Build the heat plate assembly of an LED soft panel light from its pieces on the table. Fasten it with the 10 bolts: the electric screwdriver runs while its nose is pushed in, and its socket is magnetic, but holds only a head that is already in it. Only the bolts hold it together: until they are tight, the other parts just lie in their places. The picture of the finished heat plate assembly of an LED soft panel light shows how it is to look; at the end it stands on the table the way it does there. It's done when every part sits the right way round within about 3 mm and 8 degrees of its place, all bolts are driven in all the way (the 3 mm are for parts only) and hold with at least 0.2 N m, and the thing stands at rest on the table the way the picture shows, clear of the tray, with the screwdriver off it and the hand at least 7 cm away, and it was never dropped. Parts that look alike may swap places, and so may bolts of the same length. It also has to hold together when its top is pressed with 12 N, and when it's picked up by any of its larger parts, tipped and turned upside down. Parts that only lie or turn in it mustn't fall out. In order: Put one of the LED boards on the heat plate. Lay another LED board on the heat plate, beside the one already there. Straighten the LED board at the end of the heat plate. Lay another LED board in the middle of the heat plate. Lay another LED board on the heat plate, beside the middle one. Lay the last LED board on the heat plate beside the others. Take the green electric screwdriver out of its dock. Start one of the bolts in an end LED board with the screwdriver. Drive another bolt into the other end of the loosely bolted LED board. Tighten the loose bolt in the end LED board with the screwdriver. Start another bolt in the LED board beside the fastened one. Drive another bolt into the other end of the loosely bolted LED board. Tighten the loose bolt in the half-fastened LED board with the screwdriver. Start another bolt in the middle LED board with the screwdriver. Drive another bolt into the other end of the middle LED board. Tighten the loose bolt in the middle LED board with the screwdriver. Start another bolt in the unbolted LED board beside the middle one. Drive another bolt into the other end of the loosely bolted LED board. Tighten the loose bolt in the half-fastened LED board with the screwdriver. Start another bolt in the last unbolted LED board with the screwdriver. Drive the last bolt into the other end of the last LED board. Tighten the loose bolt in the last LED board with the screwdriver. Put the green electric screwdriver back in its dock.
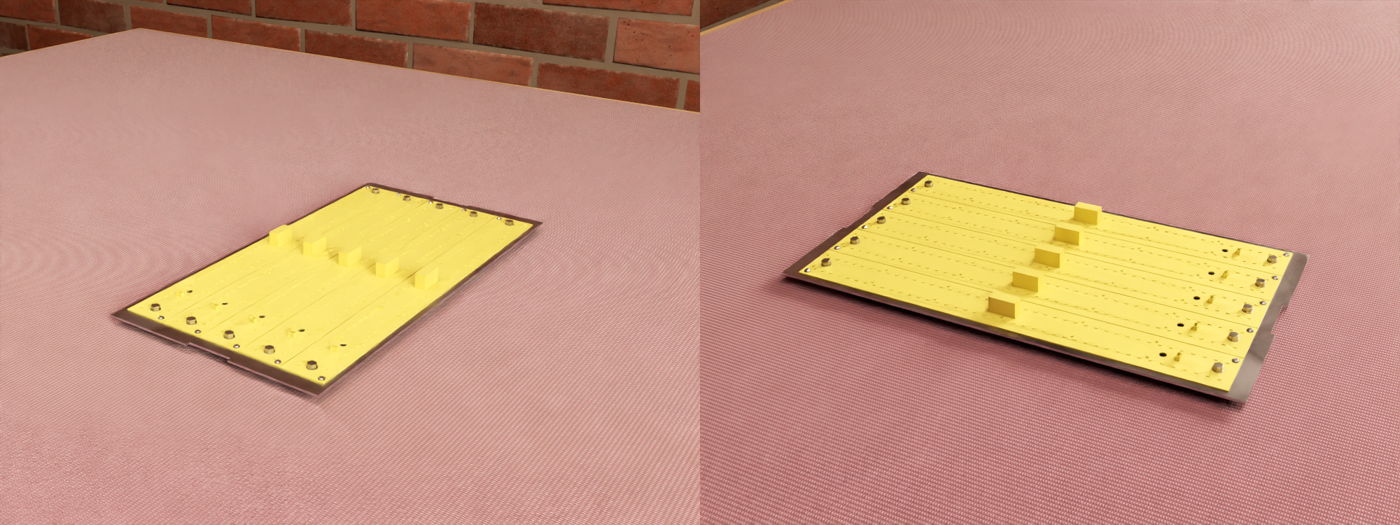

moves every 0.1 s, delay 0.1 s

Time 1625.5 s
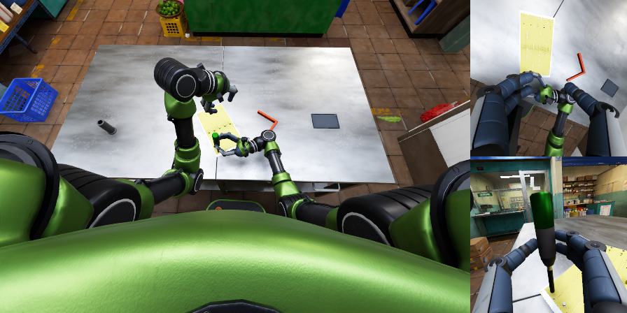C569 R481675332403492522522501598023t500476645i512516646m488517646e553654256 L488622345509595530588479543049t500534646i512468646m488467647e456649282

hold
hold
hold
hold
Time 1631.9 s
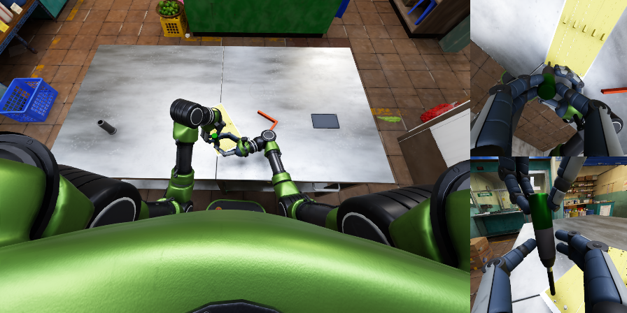C569 R481674332403492522522501598030t500472645i512519647m488520646e553654256 L478659332500600500574500567019t500518642i512484644m488480645e447655254

Rt500496500
Rt500501500
Rt500503500
hold
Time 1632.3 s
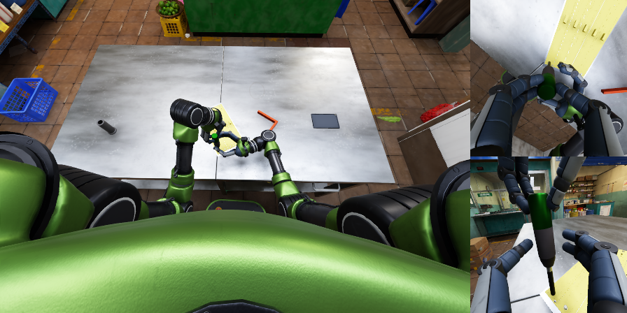C569 R481674332403492522522501598045t500467645i512530647m488529646e553654256 L478659332500600500574500567019t500518642i512484644m488480645e447655254

hold
hold
hold
hold
hold
hold
Lm500525490
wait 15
R500499498500500499500
R499499497501500494500t500506499i500495499m500496499
R498499495501500490500t500514497i500489498m500490498
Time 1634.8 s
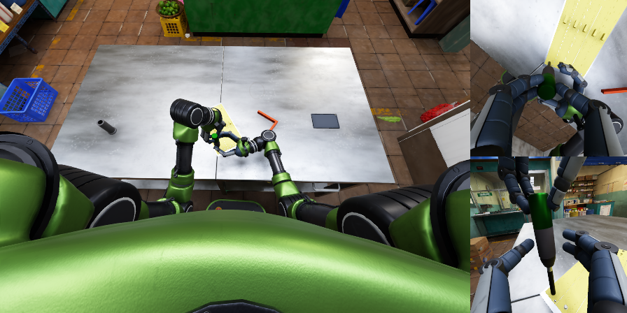C569 R481674332403493522522501598044t500469645i512530647m488529646e553655256 L478659332500600500574500567019t500518642i512484644m488480645e447655254

R498499496501500491500t500521493i500483495m500484496
Rt500496501i500503501m500502501
R500500499t500491503m500507502
Rt500490503i500509502m500508502 Lm500525489
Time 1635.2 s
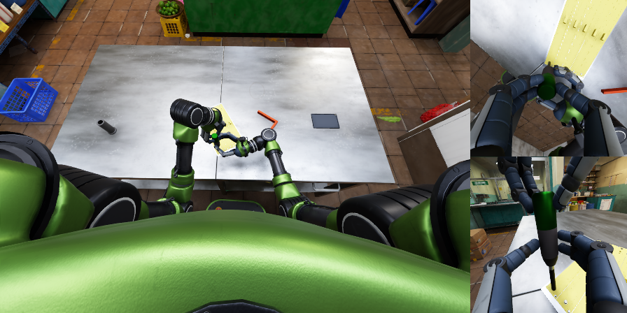C569 R480675331402502522522498598030t500476644i512523645m488523645e554655253 L478659332500600500574500567019t500517642i512484644m488480645e447655254

Rt500498501i500501501m500502501
Rt500505500i500495500m500496500
Ri500495500m500495500
Rt500506500i500494500m500495500
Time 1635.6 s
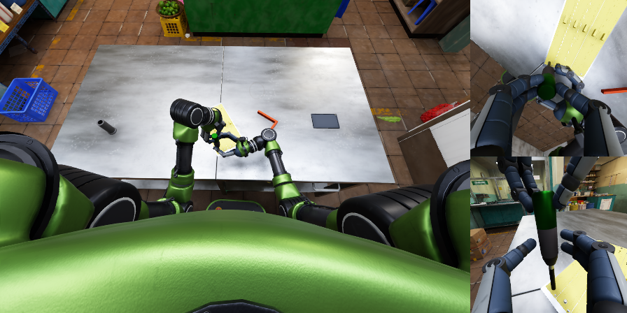C569 R480675331402502522522498598035t500473646i512525647m488526647e554655253 L478659332500600500574500567019t500517642i512484644m488480645e447655254

Rt500506500i500495500m500495500
Rt500505500i500495500m500495500
Rt500501500i500498500m500495500
Rt500506498i500495499m500496499
Rt500515494i500489496m500490496
Rt500522490i500483493m500484494
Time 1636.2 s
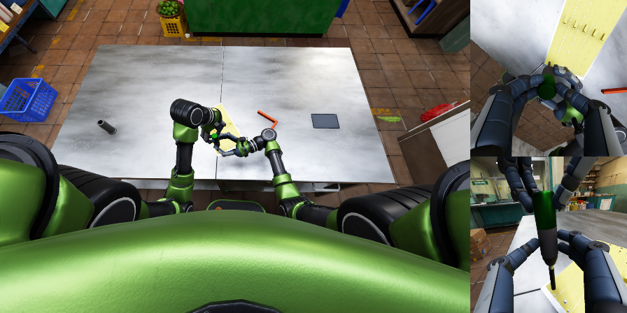C569 R480675331402502522522498598025t500478646i512521647m488521647e554655253 L478659332500600500574500567019t500517642i512484644m488480645e447655254

Rt500523490i500482493m500484494
Rm500483494
hold
Lt500476489
hold
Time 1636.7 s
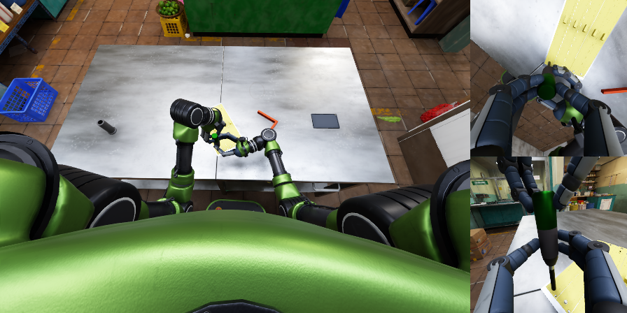C569 R480675331402502522522498598023t500480645i512520646m488520646e554655253 L478659332500600500574500567019t500518642i512484644m488480645e447655254

hold
hold
hold
Rt500521491
hold
hold
hold
hold
hold
Li500516494
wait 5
Lm500526489
hold
hold
hold
Rm500483493 Lt500479491i500513495m500522491
Lt500491497i500506498m500510497
Lt500501500i500499500m500499500
Lt500502500i500498500m500498500
Lt500502500i500497500m500497500
Lt500503500i500496500m500497500
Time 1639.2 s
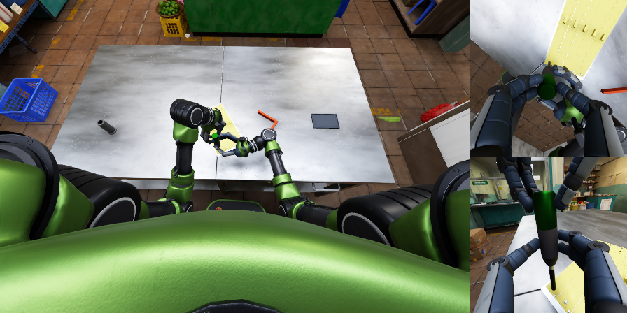C569 R480675331402502522522498598023t500480645i512520646m488520646e554655253 L478659332500600500574500567023t500520643i512483645m488478645e447655254

Lt500511501i500487501m500490501
Lt500513502i500487502
Lt500509502
Li500495500
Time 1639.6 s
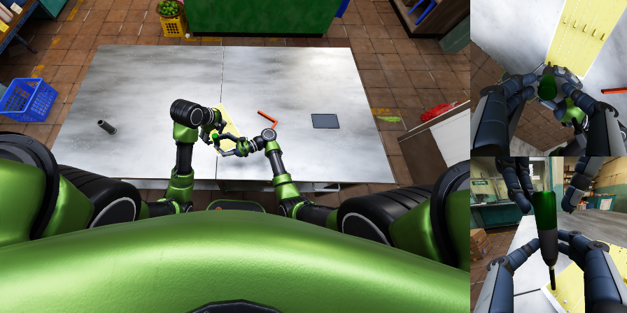C569 R480675331402502522522498598023t500480645i512520646m488520646e554655253 L478659332500600500574500567045t500531645i512471646m488469646e447655254

L500498499i500497500
Ri500482493 L500490500t500501500
L501480500
R501500505494500501500 L502467503503500500500
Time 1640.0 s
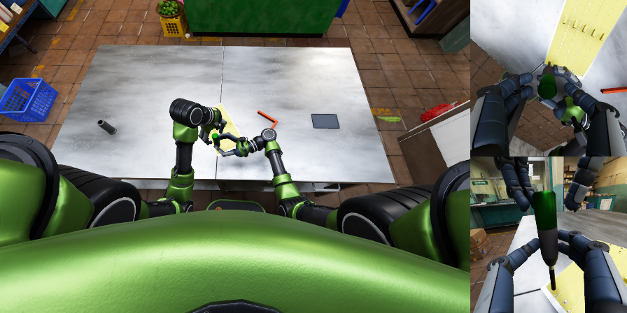C569 R480675331402502522522498598023t500480645i512520646m488520646e554655253 L478658332500600500574500567049t500534645i512467646m488468646e447655254

R503500513487500503500 L504458507505500499500
R505501520481500504500 L505455511508500498500
R505502523478500505500 L504458512510500497500
R506504523477500505500t500521492 L503465510510500497500
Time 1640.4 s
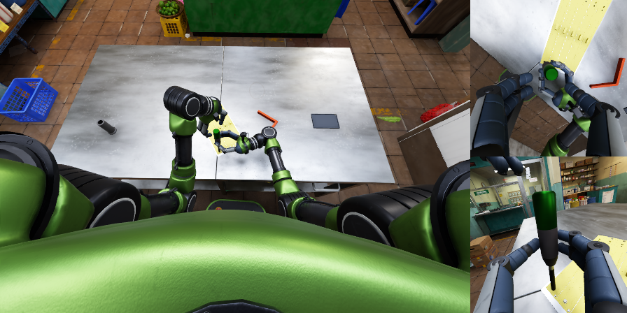C569 R481675336402502521521514597023t500480645i512520646m488520646e553654258 L479644335501600507574495567050t500534645i512467646m488468646e450654263

R506505522477500505500 L503471507509500497500
R505504516483500503500 L502481504506500498500
R503501510491500502500
R501497506
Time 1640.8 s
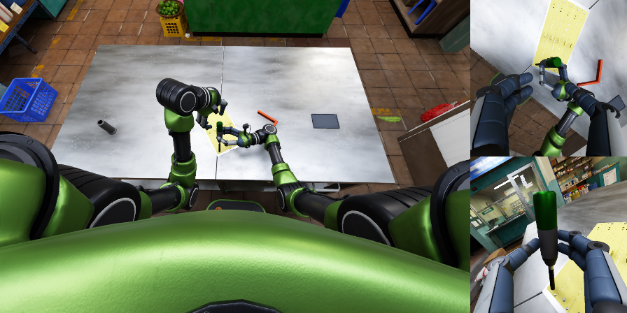C569 R483676342402502521520536591023t500480645i512520646m488520646e552652266 L480635338504599516574486566050t500534645i512467646m488468646e451653269

R500493504 L500499499
R500493503
hold
R500497500
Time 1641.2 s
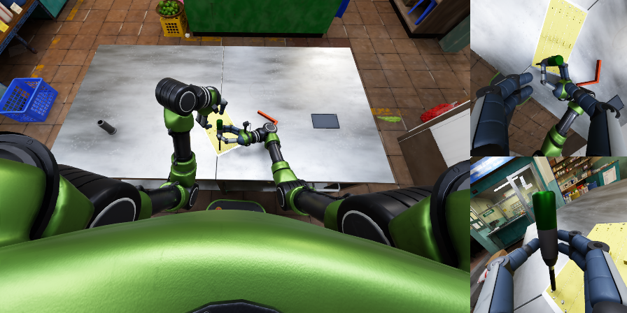C569 R483675344402502521520539590023t500480645i512520646m488520646e552652268 L480635338504598517574486566050t500534645i512467646m488468646e452653269

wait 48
Rt500520492
hold
hold
Ri500482493
hold
hold
hold
hold
hold
hold
hold
hold
hold
hold
hold
hold
hold
hold
hold
hold
hold
hold
hold
hold
hold
hold
hold
hold
hold
hold
hold
hold
hold
hold
hold
hold
hold
hold
hold
hold
hold
hold
hold
hold
hold
hold
hold
hold
hold
hold
hold
Rm500483493
Ri500481492
hold
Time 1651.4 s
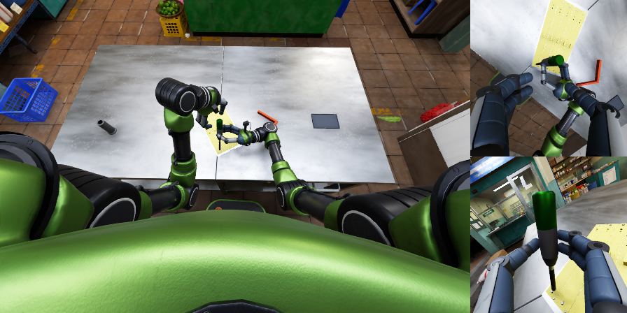C569 R483675344402502521520539590023t500480645i512520646m488520646e552652268 L480635338504599517574486566050t500534645i512467646m488468646e452653269

hold
Ri500482493m500483494
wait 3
R505493500500501500500
R512486502500503499500
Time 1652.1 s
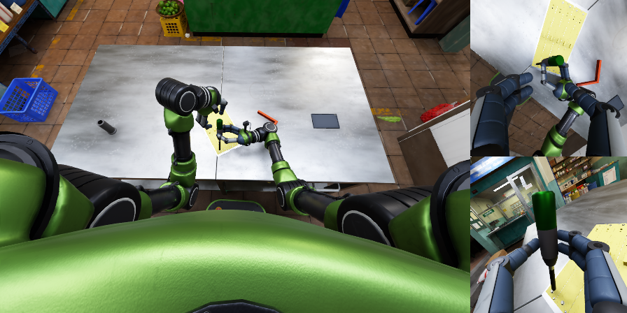C569 R483675344402502521520539590023t500480645i512519646m488520646e552652268 L480635338504599517574486566050t500534645i512467646m488468646e452653269

R527483505501507498500
R541485509502510498500
R554489511503514497500
R560491512503515497500
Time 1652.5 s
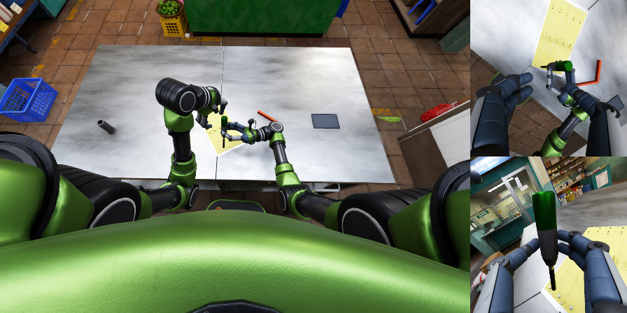C570 R488671346403503526525538589023t500480645i512519646m488520646e555653263 L480635338504599517574486566050t500534645i512467646m488468646e452653269

R563492512503516497500
R563491512503517497500
R563491512503517497500
R563493511503517496500
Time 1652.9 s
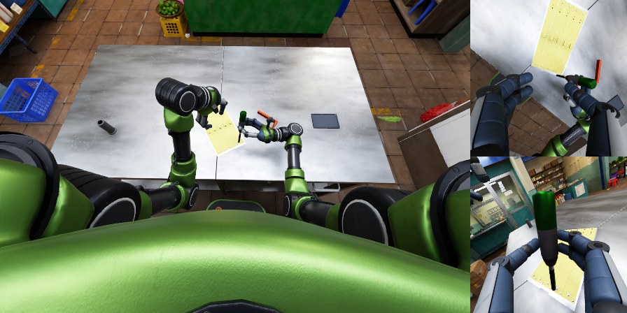C569 R511668351411506545544533584023t500480645i512519646m488520646e558654257 L480635338504599517574486566050t500534645i512467646m488468646e451653269

R564493512503517496500
R565491513503517496500
R564490515503518497500
R562490515503518497500
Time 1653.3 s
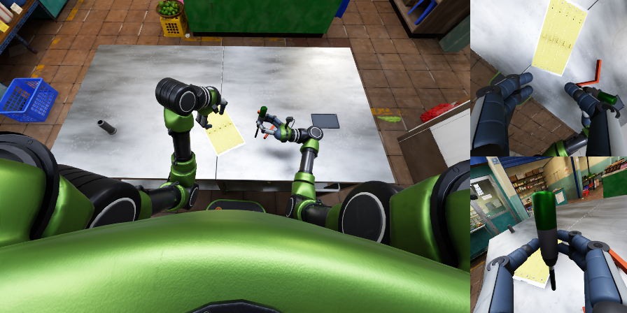C569 R533666356422508561561528574023t500480645i512519646m488520646e560655254 L480635338504599517574486566050t500534645i512467646m488468646e451653269

R560492516503518496500
R559494516503517496500
R560496516503517496500
R560498515503517496500
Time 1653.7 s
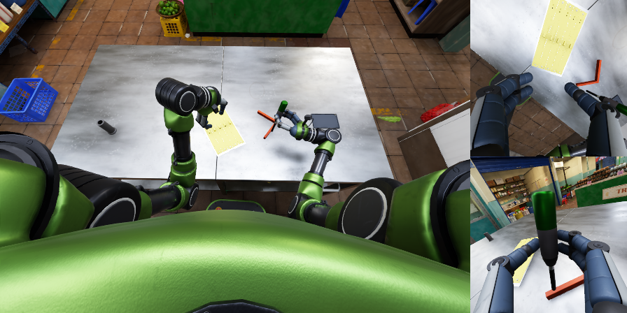C569 R552663361434508575574524563023t500480645i512519646m488520646e563654255 L480635338504599517574486566050t500534645i512467646m488468646e451653269

R560500515503518496500
R558500516503518496500
R558499517503517496500
R558499516503517496500
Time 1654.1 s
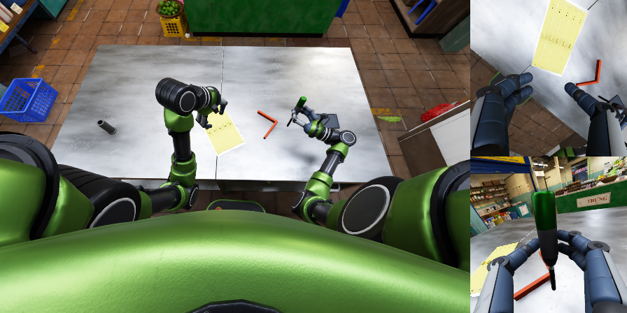C569 R576663368453508588588517545023t500480645i512519646m488520646e567654257 L480635338504599517574486566050t500534645i512467646m488468646e451653269

R558499516503517496500
R557501515502518496500
R557502515502518496500
R557504515503518496500
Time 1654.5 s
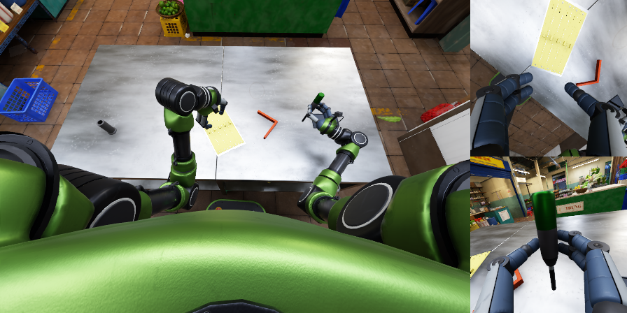C569 R596663374472506596595512528023t500480645i512519646m488520646e572652261 L480635338504599517574486566050t500534645i512467646m488468646e451653269

R558505516503517496500
R558505517503517496500
R558505517502517496500
R556505517502517496500
